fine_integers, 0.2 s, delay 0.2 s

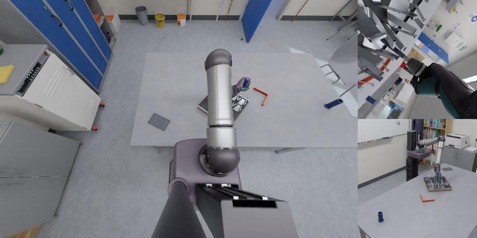R 576 -356 170, -2 -100 -7, 99 -1 -12, 0, tips 35 64 103, 19 37 69, 6 35 69, -9 31 64, -22 30 62. Base. Camera 3 154 846, 41 1 -91, 1 -100 0
57575,-35584,16968,12174,13434,-12684,0,3504,6376,10262,1946,3680,6887,559,3515,6869,-923,3119,6446,-2167,2995,6235,0,0,0

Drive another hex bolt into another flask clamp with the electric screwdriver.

57542,-35593,17015,12182,13308,-12694,0,3392,6603,10126,2046,4478,5786,558,4314,5864,-1095,4121,5447,-2148,3934,4850,-1,-6,1
